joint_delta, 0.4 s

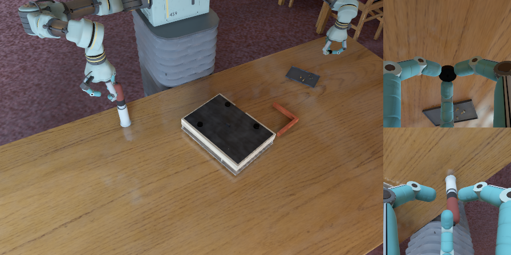R joints 120 75 -107 108 -122 123 -25, 401 -436 260, 0 0 -100, -96 -27 0, 34, tips 0 -25 132, 21 12 132, -21 12 132. L joints 74 77 -92 55 -108 88 -8, 384 698 52, 0 0 -100, 77 64 0, 21, tips 0 19 132, 16 -9 132, -16 -10 133. Torso joints 331. Base. Camera 1206 -525 1002, -56 30 -77, 45 89 1

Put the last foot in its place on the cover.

R500500500499500499499499t500500500i500500500m500500500 L596523505534407624467497t500500500i499500499m501501499 B500500500
